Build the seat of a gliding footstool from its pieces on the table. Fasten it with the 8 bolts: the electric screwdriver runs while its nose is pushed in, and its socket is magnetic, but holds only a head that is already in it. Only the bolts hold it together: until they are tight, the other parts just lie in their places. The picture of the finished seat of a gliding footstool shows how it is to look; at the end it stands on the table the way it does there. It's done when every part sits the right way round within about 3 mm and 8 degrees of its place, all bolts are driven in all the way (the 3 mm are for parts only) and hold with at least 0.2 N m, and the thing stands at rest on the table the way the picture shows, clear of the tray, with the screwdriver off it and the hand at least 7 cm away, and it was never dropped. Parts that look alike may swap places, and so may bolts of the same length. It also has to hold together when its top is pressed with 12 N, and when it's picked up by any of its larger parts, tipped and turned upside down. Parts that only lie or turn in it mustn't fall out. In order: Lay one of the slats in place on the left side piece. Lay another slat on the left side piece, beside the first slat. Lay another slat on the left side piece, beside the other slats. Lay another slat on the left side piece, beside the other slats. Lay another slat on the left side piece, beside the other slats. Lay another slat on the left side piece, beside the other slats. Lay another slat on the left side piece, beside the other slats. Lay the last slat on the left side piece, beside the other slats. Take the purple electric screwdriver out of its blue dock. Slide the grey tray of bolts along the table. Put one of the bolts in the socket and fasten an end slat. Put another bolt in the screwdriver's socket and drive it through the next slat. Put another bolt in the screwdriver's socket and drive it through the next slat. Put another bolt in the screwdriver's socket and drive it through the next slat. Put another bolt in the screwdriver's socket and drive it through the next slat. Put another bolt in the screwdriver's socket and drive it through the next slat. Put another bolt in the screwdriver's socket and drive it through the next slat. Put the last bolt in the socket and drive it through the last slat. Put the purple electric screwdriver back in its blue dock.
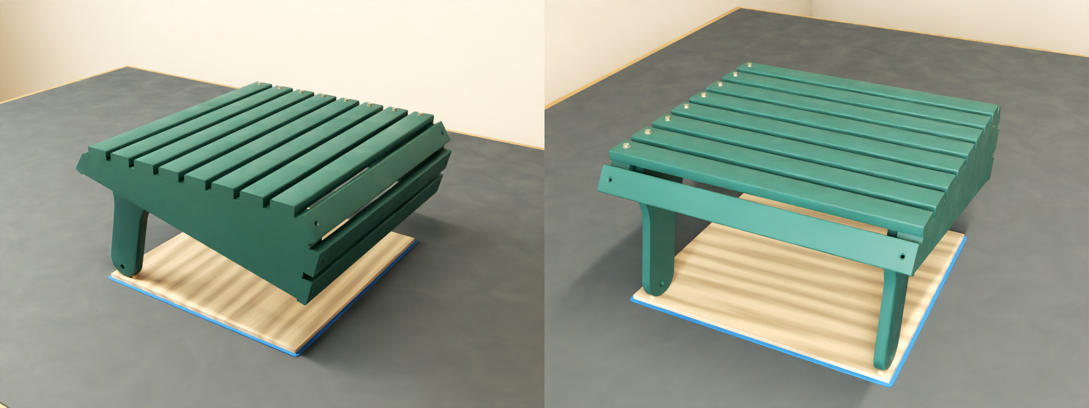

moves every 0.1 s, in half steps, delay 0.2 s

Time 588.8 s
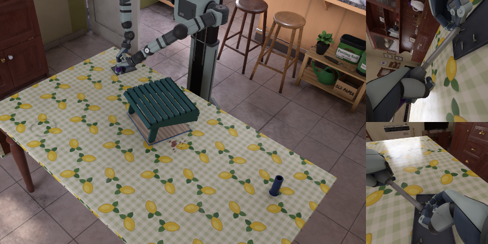C543 R432849754536571440408536486000t515534590i516544591m506538553r492536547e432742813 L427844719471590467595523477000t529448587i517470559m505471558r492474555e521762724

R504496500503512526500
R504498500500506513500
R502498499500500500500t501513494
R501500502500494487500
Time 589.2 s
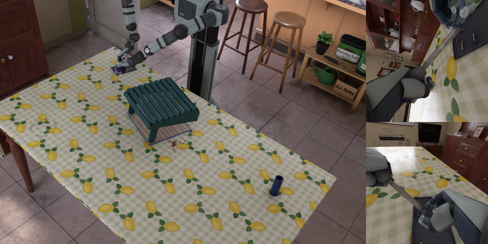C543 R432848754518577438402519495000t515534590i516544591m506538553r492536547e434743807 L428844719471590467595523477000t529448587i517470559m505471558r492474555e521762724

R501498502499490480500
hold
hold
Lr499491488
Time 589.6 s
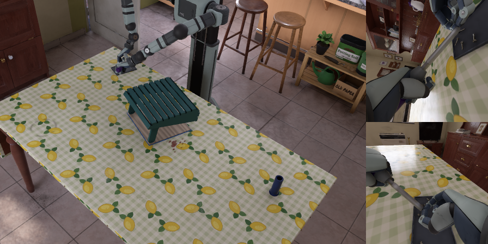C543 R432849754525575439404525492000t515535590i516544591m506538553r492536547e433742809 L427844719471590467595523477000t529448587i517470559m505471558r492474555e521762724

hold
hold
hold
hold
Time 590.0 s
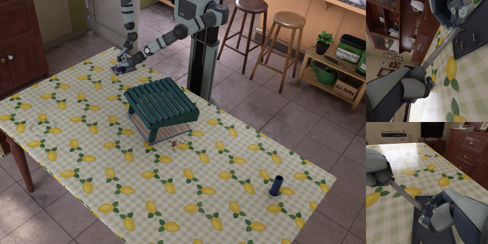C543 R432848754527574439404527490000t515535590i516544591m506538553r492536547e433742809 L427844719471590467595523477000t529448587i517470559m505471558r492474555e521762724

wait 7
Lr500491489
hold
hold
Rt501512494
hold
hold
hold
hold
Ri504484484
Lr499491489
Rt501508496i503488490
Rt500502499i500497498
Rt500499500i500501500
Li501492488
Rt500498500i500501500
Ri500502500
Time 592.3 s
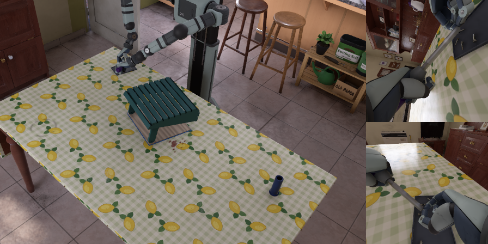C543 R432848754527574439404527491000t515534590i516545591m506538553r492536547e433742809 L428844719471590467595523477000t529448587i517470559m505471558r493474555e521762724

Rt500495500i500505500m500499504r500499503
Ri499505500m500498506r500498505
Rm500498506r500498506 Lm499491491
Rm500500505r500499505
Rm499500504
